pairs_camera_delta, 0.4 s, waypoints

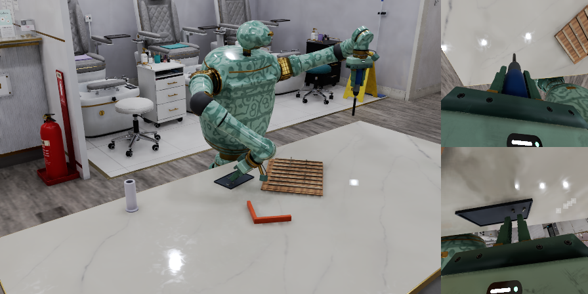R 57 122 1772, -52 55 65, -60 30 -74, 13. L 622 -288 1987, 0 93 37, -95 12 -28, 34. Base. Camera 816, 0 -93 -38

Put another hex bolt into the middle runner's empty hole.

R: position x=-7 y=+13 z=+11 rotation rx=+0.1 ry=-2.6 rz=-1.0 | L: position x=+0 y=-1 z=+0 grip=-34 | base forward=+0 left=+0 turn_left=+0.0
